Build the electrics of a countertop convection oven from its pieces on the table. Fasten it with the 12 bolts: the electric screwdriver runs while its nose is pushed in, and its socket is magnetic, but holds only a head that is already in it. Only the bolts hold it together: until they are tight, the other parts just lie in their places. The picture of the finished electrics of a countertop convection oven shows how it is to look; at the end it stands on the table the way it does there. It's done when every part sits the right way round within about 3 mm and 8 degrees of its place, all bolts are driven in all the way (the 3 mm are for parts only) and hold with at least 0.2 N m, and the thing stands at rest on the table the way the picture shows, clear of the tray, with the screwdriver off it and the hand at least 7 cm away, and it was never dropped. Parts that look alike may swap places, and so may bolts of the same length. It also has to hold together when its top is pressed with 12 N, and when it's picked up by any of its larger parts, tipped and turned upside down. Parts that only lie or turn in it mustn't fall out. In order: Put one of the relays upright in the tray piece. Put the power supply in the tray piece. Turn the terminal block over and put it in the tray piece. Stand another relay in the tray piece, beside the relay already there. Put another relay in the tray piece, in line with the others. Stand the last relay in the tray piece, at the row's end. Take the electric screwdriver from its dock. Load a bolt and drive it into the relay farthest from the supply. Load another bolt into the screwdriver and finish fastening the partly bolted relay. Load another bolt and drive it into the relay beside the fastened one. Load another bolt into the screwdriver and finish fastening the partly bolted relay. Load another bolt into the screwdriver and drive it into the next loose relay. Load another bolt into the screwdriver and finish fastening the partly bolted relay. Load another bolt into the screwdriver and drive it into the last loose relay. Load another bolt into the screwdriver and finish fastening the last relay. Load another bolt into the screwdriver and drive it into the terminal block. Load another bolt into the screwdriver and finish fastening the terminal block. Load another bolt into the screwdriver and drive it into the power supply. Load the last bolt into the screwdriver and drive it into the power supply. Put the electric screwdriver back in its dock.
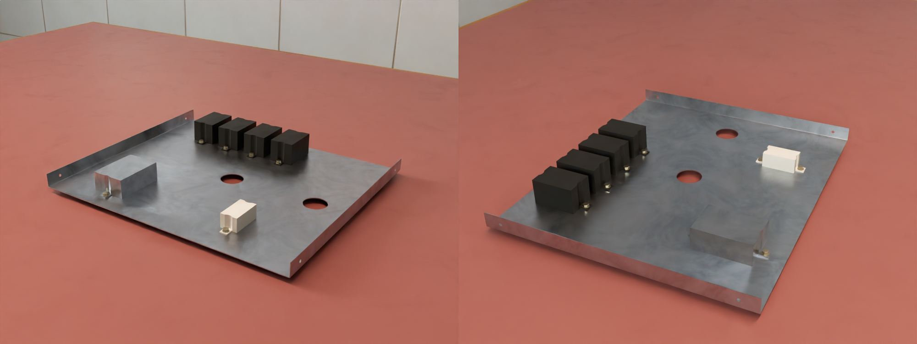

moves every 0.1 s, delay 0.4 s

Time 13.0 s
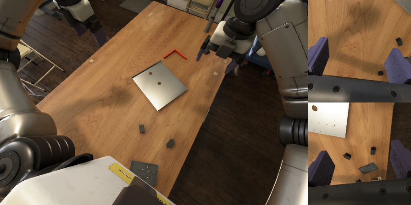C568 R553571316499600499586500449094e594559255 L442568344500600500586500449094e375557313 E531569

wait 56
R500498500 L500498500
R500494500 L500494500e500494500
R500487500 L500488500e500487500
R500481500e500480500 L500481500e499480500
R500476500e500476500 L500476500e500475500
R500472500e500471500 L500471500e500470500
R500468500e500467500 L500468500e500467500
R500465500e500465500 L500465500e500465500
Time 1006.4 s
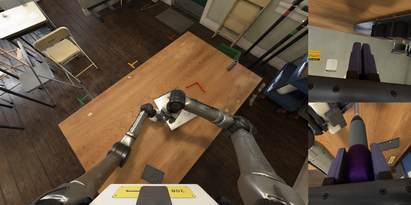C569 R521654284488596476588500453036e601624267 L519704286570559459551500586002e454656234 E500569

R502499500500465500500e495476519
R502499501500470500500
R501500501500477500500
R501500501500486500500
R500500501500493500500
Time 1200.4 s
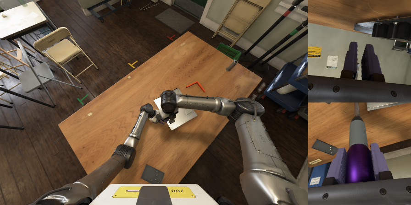C569 R523655283511597476588501548036e598609280 L520705285572555458551500586016e461655232 E500569

R503497498 L491500504501500500500
R505496496 L485500504502502500500
R507496494 L483501499504506500492
R509497494 L483502489508512501500
R511499496 L486503475513518502500
R512503499 L490502460518523502500
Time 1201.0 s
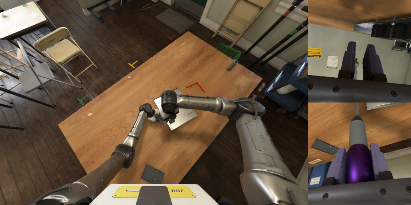C569 R524654283511597477588501548036e599608279 L516705287571556458552499586016e459655232 E500569

R512507503 L493502450520526502500
R510511506 L496502448520526502500
R508514509 L496503448520524502500
R506515510 L498503449520522502500
R504514509 L498503448519520502500
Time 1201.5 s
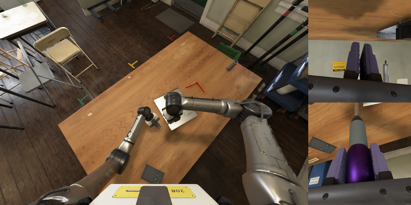C569 R529655281511597477588501547036e604608276 L510706272554569453577482562006e450659221 E500569

R504511506 L499502448519518503500
R503508504 L498502448518516503500
R501505502 L497502448517514504500
R500503501 L496503448516512504500
L497502448516510505500e479492467
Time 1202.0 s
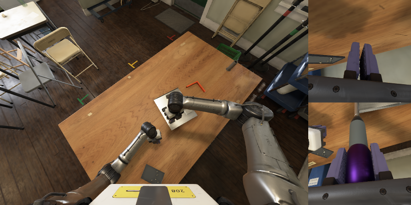C569 R532663286511597476588501547036e605610274 L508707245534587464594472519006e438660201 E500569

L497501448515509506500
L495500448514508507500
L494500449512506509500
L494501451511505510500
L496503457509505509500
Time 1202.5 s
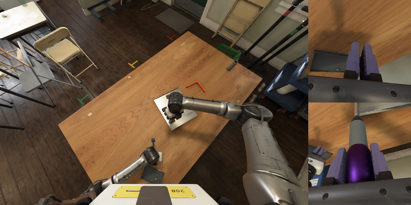C569 R533665286511597477588501547036e605610274 L507708218520597486597479490006e427657183 E500569

L498507468507504507500
R500499501 L499510479505503506500
L500510490e503500499
L501507496
hold
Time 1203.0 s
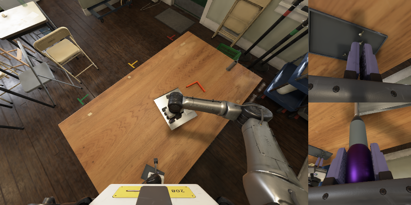C569 R533665286511597476588501547036e605610274 L504709194504600503598496478006e425652168 E500569

L500501500
hold
hold
hold
L500500500
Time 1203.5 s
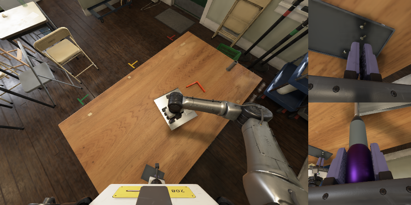C569 R533665286511597477588501547036e605610274 L504712191502600505597500477006e426652168 E500569

hold
hold
hold
hold
hold
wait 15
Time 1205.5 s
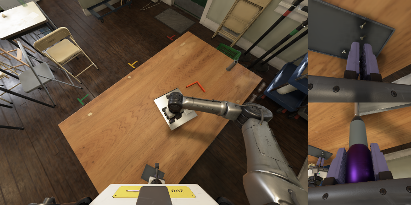C569 R533665286511597477588501547036e605610274 L504712191502600505597500477006e426652168 E500569

hold
hold
hold
hold
hold
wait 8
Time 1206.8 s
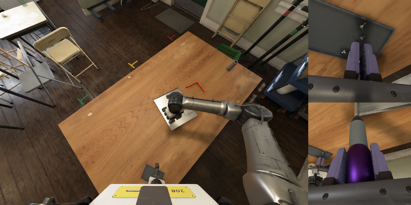C569 R533665286511597477588501547036e605610274 L504712191502600505597500477006e426652168 E500569

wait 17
L500500500501500500500
L500501501505500499500
R500500500 L501503501511500497500
R501501499 L501504502516501496500
R501503499 L501505502519501495500
R501503499 L500505503518501496500
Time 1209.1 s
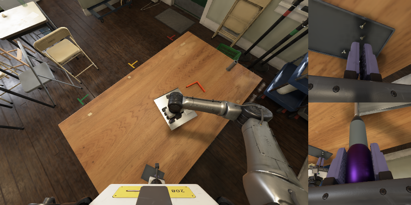C569 R533665286511597477588501547036e605610274 L504712191502600506597500477006e426651168 E500569

R500504500 L500504502515501496500
R500505500 L501502501510500497500
R501506500 L501501500504500499500
R501506500
R502506501 L500502501
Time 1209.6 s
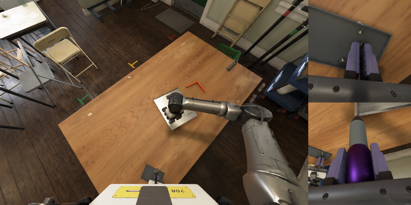C569 R533666286511597476588501547036e605611273 L505715193508594534597500476006e422650166 E500569

R501505501 L500504501
R501504501 L500505501e501503505
R500502501 L501505501
R500501501 L500505501
R500500500501500499500 L500504501
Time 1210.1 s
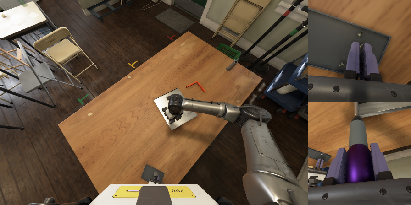C569 R534670286511597477588501547036e605612273 L505716193510591540597500475006e423650165 E500569

R500501500 L500504501
hold
L501501500500500500494
hold
R500499500
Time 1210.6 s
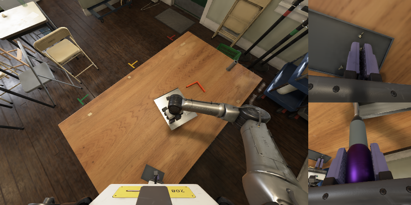C569 R533671286511597477588501547036e605613272 L505718193510591540597500475006e423651167 E500569

hold
hold
hold
hold
L500501500
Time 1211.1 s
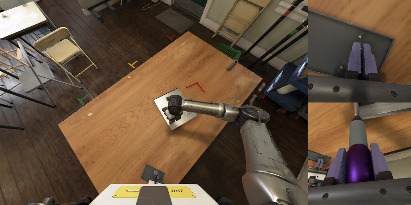C569 R533672286511597477588501547036e605613273 L505718193510591540597500475002e423651167 E500569

hold
hold
hold
hold
hold
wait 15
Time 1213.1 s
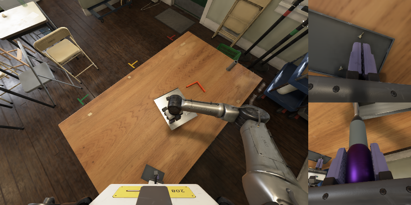C569 R533672286511597477588501547036e605613273 L505718193510591540597500475002e423651167 E500569

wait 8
R500500501
R500501501
hold
hold
R501500500
hold
R501501500
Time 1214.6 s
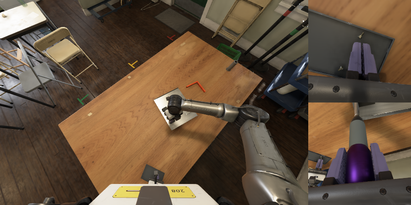C569 R533672286512597477588501547036e605613273 L505718193510591540597500475002e423651167 E500569

R500500501
R500501500
hold
hold
R500502500
hold
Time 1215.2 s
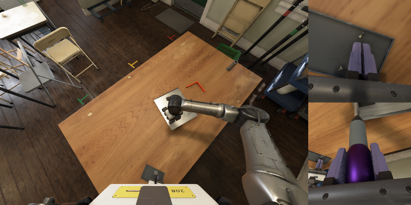C569 R533672286511597477588501547036e605613272 L505718193510591540597500475002e423651167 E500569

hold
hold
R501501500
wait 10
R500501500
R500500500
R500499501
hold
R500498501
hold
hold
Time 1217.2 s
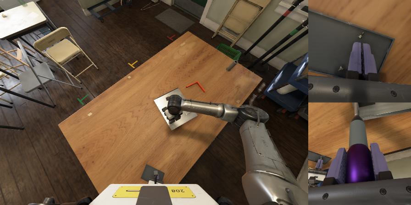C569 R533672286512597477588501547036e604613273 L505718193510591540597500475002e423651167 E500569

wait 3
R499500500
R499501501
R500501500
R501501500
hold
R500500500
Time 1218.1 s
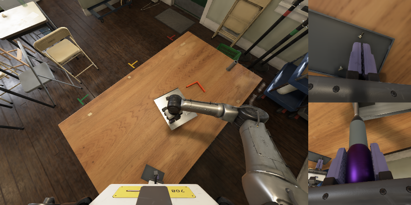C569 R533672287512597477588500547036e604613273 L505718193510591540597500475002e423651167 E500569

R500500500
hold
hold
R500499500
hold
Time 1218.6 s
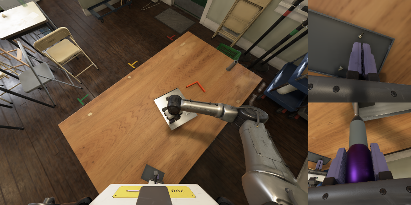C569 R533673286512597477588500547036e604614272 L505718193510591540597500475002e423651167 E500569

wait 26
R500501500
R500503500
R500504499
R500504499
hold
R501503499
R501504499
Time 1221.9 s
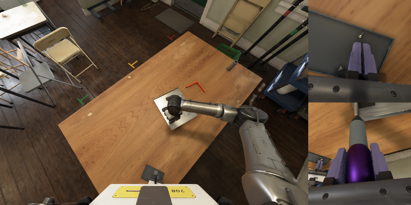C569 R533674287512597477588500547036e604614272 L505718193510591539597500475002e423651167 E500569

hold
hold
R501504499
hold
R501503499500500500500
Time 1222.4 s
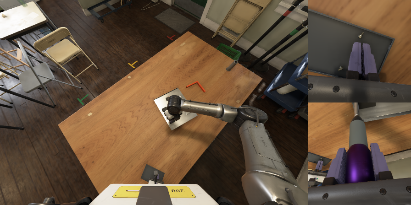C569 R533674286511597477588501547036e604614272 L505718193510591539597500475002e423651167 E500569

R500503499
R500504499
hold
hold
hold
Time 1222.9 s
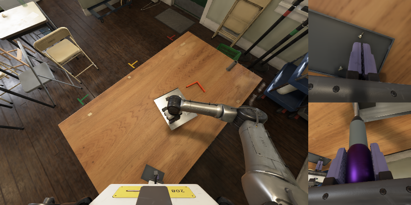C569 R533674287511597477588501547036e604614272 L505718193510591539597500475002e423651167 E500569

R501504499
hold
hold
hold
R500504498
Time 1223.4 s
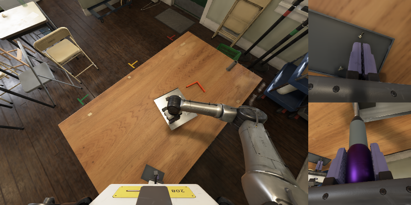C569 R533675287511597477588501547036e604614272 L505718193510591539597500475002e423651167 E500569

hold
hold
R501504499
hold
hold
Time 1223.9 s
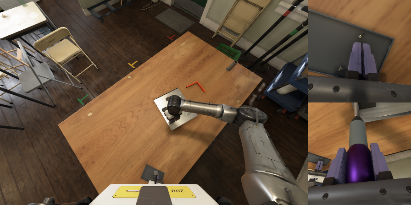C569 R533675287511597477588501547036e604615272 L505718193510591539597500475002e423651167 E500569

hold
R500504499
hold
hold
R501504498
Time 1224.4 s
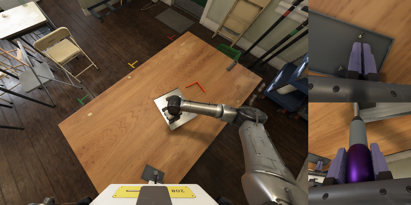C569 R533675287511597477588501547036e604615272 L505718193510591539597500475002e423651167 E500569

hold
hold
R500504499
hold
hold
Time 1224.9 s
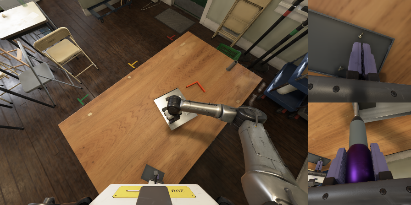C569 R533675286511597477588501548036e604615272 L505718193510591539597500475002e423651167 E500569

hold
hold
R501505499
hold
R501504499
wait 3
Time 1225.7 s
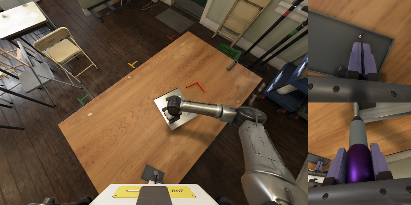C569 R533675287511597477588501548036e604615272 L505718193510591539597500475002e423651167 E500569

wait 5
Re491555458
hold
R501506497
hold
hold
hold
hold
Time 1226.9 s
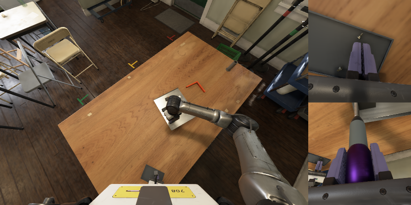C569 R533675286512597478588500548036e601628262 L505718193510591539597500476002e423651167 E500569

hold
hold
hold
hold
hold
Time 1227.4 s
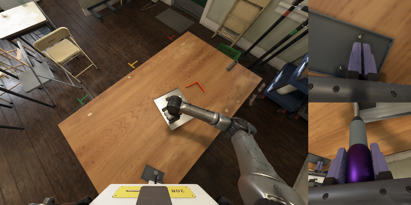C569 R533675287511597477588501548036e601628262 L505718193510591539597500475002e423651167 E500569

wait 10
R500504499
R500502499
R500500499
R500498499
R500497498e503495503
R500496498
R500494499e503491507
R500493500
R500495501
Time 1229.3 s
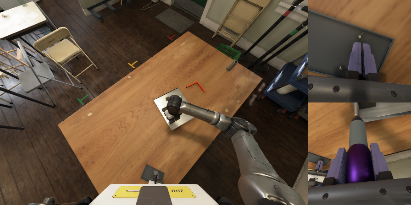C569 R533674286511597478588501548036e602627262 L505718193510591540597500475002e423651167 E500569

hold
hold
hold
hold
hold
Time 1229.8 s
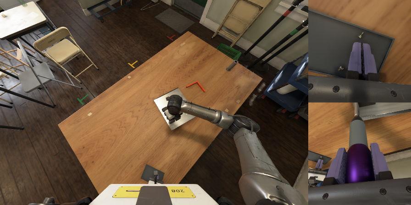C569 R533672286511597477588501548036e603625264 L505718193510591539597500475002e423651167 E500569

hold
hold
hold
hold
hold
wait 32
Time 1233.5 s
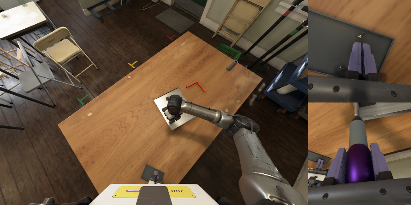C569 R533672286511597477588501548036e603625264 L505718193510591539597500475002e423651167 E500569

hold
R500498501
R500496500 L500498501
R500494500 L500494502
R500490500 L500488505499499499500
R500485501e503488508 L501485510497498497500
R500481501500502500500e506481512 L502485520494496494500
R500480501501506500500e507478513 L503489532491495492500
R500481498502512500500e508482509 L503493542488493490500
R499483496503517500500 L502496548485492488500
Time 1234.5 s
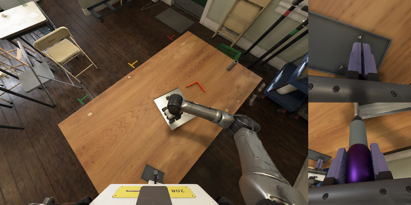C569 R533668286511597477588501548036e603623266 L505714195511592538597498477002e422650167 E500569

R498486494503524500500 L502498550483491488500e497511536
R498488493504529500500 L503498550483492490500
R498490492504533501500 L503498550482492492500
R498490492503534501500 L502497549481491492500
R498490492502534501500e508505489 L502496548481490493500e509507540
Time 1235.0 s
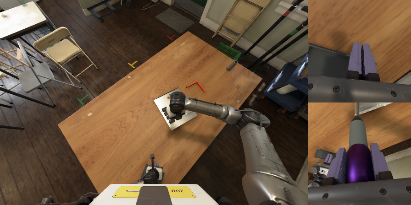C569 R533660285506598479597499524036e607616268 L506711216525595518597476493002e419654179 E500569

R497490491502535502500 L502495549480489494500
R498491491501535502500 L504495549479488495500
R498492491499535502500 L504495548478487496500
R498492492498535503500 L503497548477486497500
R498492493498534503500 L503498549477484497500
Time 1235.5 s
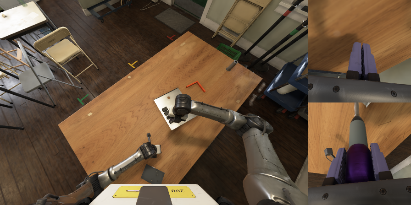C569 R531655280494599484593500464036e611620262 L507709242536593492592466519002e423659199 E500569

R497493494497532503500 L504498552476481496500
R495494496497528503500e501506492 L505496554476479496500
R492496501497522502500 L505495552476478496500
R491497506498516502500 L506495547478478497500
R488500510499510501500 L509497534482481498500
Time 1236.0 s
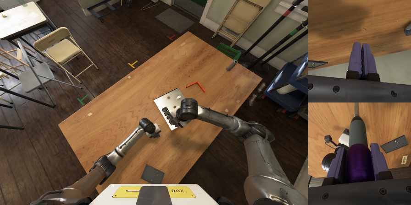C569 R530651276482598489555501417036e614624255 L509708267549581467579475556002e436659219 E500569

R486502513 L512498521487486498500
R486502513500501500500 L515499506492492499500
R489501511 L516500497
R493501507 L514500492499499500500
R496501504 L510500493
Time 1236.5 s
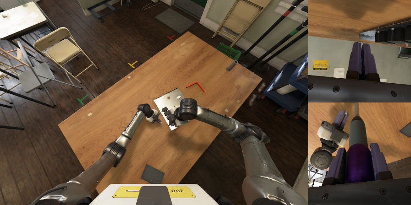C569 R525651279477597491532499405036e609627256 L513706288566563460553497584002e448655235 E500569

L504500497
hold
hold
L500500500
hold
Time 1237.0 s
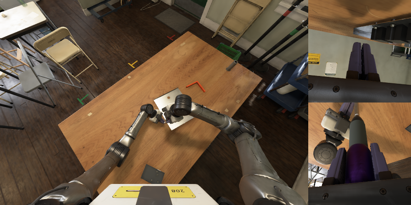C569 R521652283476597491532499405036e605628259 L519705286568562460551500586002e452655234 E500569

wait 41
R499500501
R498502503
R497504504
R497504505
R498503504
R499502503
R500501501
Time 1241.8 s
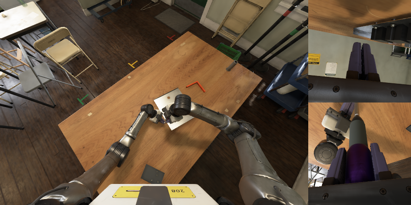C569 R521652283476597491532499405036e605629259 L519705286568562460551500586002e452655234 E500569

R500501500
R500502500
hold
R500500500
hold
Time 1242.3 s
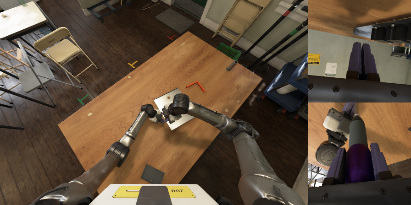C569 R520654285477597491532499405036e604629259 L519705286568562460551500586002e452655234 E500569

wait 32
R501499499
hold
R501499499
R500499499
hold
